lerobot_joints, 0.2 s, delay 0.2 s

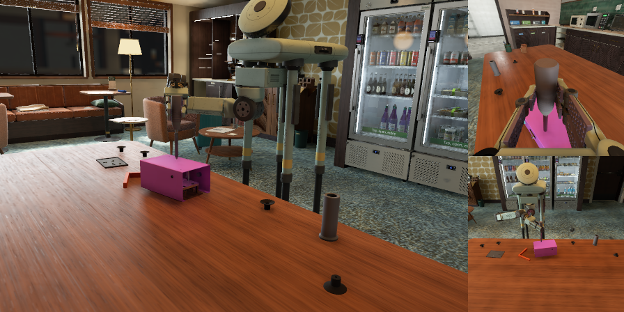R joints 67 87 -69 130 -85 39 6, 691 170 263, 47 81 -35, 86 -50 1, 31. Torso joints 579. Base. Camera 1307 1246 419, -61 -76 -24, -78 62 2
{"j1.pos": 67.3, "j2.pos": 87.1, "j3.pos": -68.8, "j4.pos": 130.1, "j5.pos": -84.9, "j6.pos": 38.6, "j7.pos": 6.2, "grip.pos": 26, "t1.pos": 578.8, "forward.pos": 0.0, "left.pos": 0.0, "turn_left.pos": 0.0}

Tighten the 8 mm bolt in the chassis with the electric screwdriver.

{"j1.pos": 67.4, "j2.pos": 86.8, "j3.pos": -69.3, "j4.pos": 130.2, "j5.pos": -85.3, "j6.pos": 38.3, "j7.pos": 6.1, "grip.pos": 0, "t1.pos": 578.8, "forward.pos": 0.0, "left.pos": 0.1, "turn_left.pos": 0.0}
